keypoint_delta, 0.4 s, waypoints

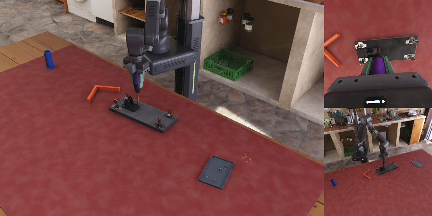R -114 822 1328, 0 100 -1, 83 0 -56, 30. Base. Camera 971, 0 59 81, 100 0 0

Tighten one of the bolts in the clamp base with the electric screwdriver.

R500505500525500484476500517
